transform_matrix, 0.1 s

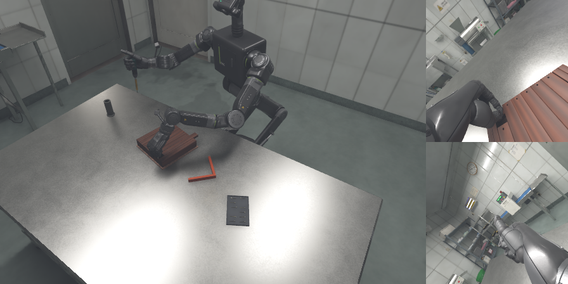R 600 -254 318, 96 27 4, 26 -96 6, 0, tips 59 98 79, 22 45 67, 5 38 63, -12 35 61, -29 44 68. L 682 205 56, 1 -1 -100, -99 -13 -1, 0, tips 14 -39 123, 18 -45 123, 7 -44 66, -10 -42 59, -21 -41 53. Base. Camera 1043 1159 1059, -43 -59 -68, -81 59 1
right matrix: -0.058 0.264 0.963 0.600 0.049 -0.963 0.267 -0.254 0.997 0.062 0.043 0.318; gripper: 0.000; thumb: 0.059 0.098 0.079; index: 0.022 0.045 0.067; middle: 0.005 0.038 0.063; ring: -0.012 0.035 0.061; little: -0.029 0.044 0.068
left matrix: 0.135 -0.991 0.008 0.682 -0.991 -0.135 -0.005 0.205 0.006 -0.007 -1.000 0.056; gripper: 0.000; thumb: 0.014 -0.039 0.123; index: 0.018 -0.045 0.123; middle: 0.007 -0.044 0.066; ring: -0.010 -0.042 0.059; little: -0.021 -0.041 0.053
base: 0.000 0.000 0.000

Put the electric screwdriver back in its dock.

right matrix: -0.054 0.264 0.963 0.600 0.052 -0.962 0.267 -0.254 0.997 0.064 0.038 0.319; thumb: 0.055 0.100 0.078; index: 0.022 0.045 0.065; middle: 0.005 0.039 0.061; ring: -0.012 0.037 0.059; little: -0.029 0.044 0.067
left matrix: 0.138 -0.990 0.005 0.682 -0.990 -0.138 -0.001 0.208 0.002 -0.005 -1.000 0.054; gripper: 0.001; thumb: 0.017 -0.053 0.119; index: 0.019 -0.038 0.119; ring: -0.010 -0.042 0.058
